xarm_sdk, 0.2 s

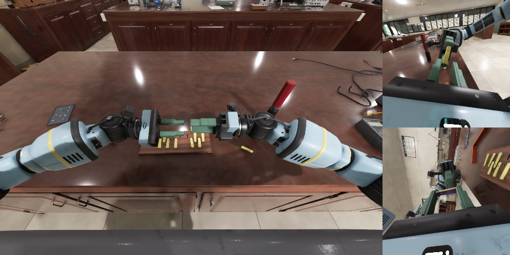R 471 -10 190, 0 100 0, 34 0 -94, 48. L 474 34 178, 0 -100 0, -94 0 -34, 26. Base. Head 0 50. Camera 206 0 501, 64 0 -77, 0 -100 0
right.set_servo_cartesian([471.2, -9.7, 190.3, -90.1, -19.7, 0.0])
right.set_gripper_position(374)
left.set_servo_cartesian([474.4, 34.1, 177.8, -90.1, -70.1, -179.7])
left.set_gripper_position(202)
base.move(0.0, 0.0, 0.0)
head.move(-0.1, 50.0)

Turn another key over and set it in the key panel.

right.set_servo_cartesian([471.2, -9.0, 190.0, -90.1, -19.7, 0.0])
right.set_gripper_position(339)
left.set_servo_cartesian([474.4, 26.1, 177.8, -90.4, -70.1, -179.4])
base.move(0.0, 0.2, 0.0)
